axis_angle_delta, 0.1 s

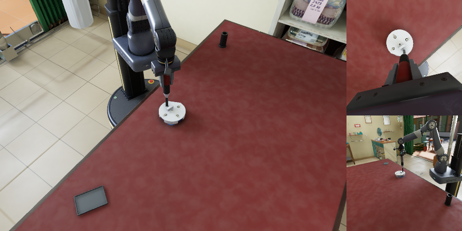R 510 -111 193, 0 0 -100, -17 -99 0, 31. Base. Camera 1190 -524 966, -52 34 -78, 55 84 0

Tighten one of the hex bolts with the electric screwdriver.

position: 0.0 0.0 -0.5; rotation: 0.25 -0.91 -0.33 0.1; gripper: 0.0
base: 0.0 0.0 0.0
